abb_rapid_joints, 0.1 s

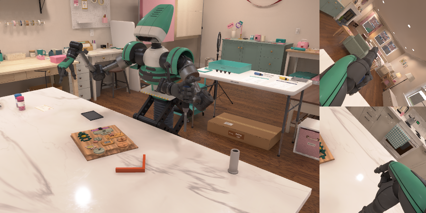R joints 52 45 -12 108 52 -99 14, 543 -286 275, 0 0 -100, 98 19 0, 71, tips 15 -12 123, 16 104 124, 6 44 74, -10 41 65, -21 39 60. L joints 33 51 -3 98 144 84 -25, 541 625 388, 78 63 6, 63 -78 -1, 0, tips 65 -95 80, 22 -36 72, 5 -36 72, -11 -29 65, -28 -39 71. Torso joints 225. Base. Camera 1409 1269 713, -70 -63 -34, -68 74 2
T_ROB_R: MoveAbsJ [52.2,44.5,-11.9,108.2,52.3,-99.2,14.0], vmax, fine, tool0;
T_ROB_R: g_MoveTo 70.9;
T_ROB_R: Set_thumb [15.5,-12.1,123.0];
T_ROB_R: Set_index [15.5,104.0,124.3];
T_ROB_R: Set_middle [6.5,43.5,74.4];
T_ROB_R: Set_ring [-9.6,40.7,65.5];
T_ROB_R: Set_little [-21.3,39.4,59.5];
T_ROB_L: MoveAbsJ [32.9,51.2,-3.0,98.4,144.5,84.5,-25.4], vmax, fine, tool0;
T_ROB_L: g_MoveTo 0.0;
T_ROB_L: Set_thumb [65.1,-95.0,79.7];
T_ROB_L: Set_index [22.0,-36.2,71.8];
T_ROB_L: Set_middle [4.9,-35.5,72.4];
T_ROB_L: Set_ring [-10.7,-29.1,65.0];
T_ROB_L: Set_little [-27.8,-38.7,70.9];
Set_torso [225.4];
Set_base [0.0,0.0,0.0];

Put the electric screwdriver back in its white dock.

T_ROB_R: MoveAbsJ [52.1,44.6,-11.8,108.3,52.4,-99.2,14.0], vmax, fine, tool0;
T_ROB_R: g_MoveTo 71.1;
T_ROB_R: Set_thumb [15.5,-12.3,123.4];
T_ROB_R: Set_index [15.1,105.6,123.6];
T_ROB_R: Set_middle [6.5,43.5,74.5];
T_ROB_R: Set_ring [-9.6,40.7,65.3];
T_ROB_R: Set_little [-21.1,39.0,59.2];
T_ROB_L: MoveAbsJ [32.1,51.0,-3.7,95.2,143.4,84.0,-22.5], vmax, fine, tool0;
T_ROB_L: Set_thumb [64.8,-95.7,79.8];
T_ROB_L: Set_index [22.0,-37.9,66.6];
T_ROB_L: Set_middle [5.0,-37.2,66.0];
T_ROB_L: Set_ring [-10.9,-30.9,61.2];
T_ROB_L: Set_little [-28.0,-39.7,68.2];
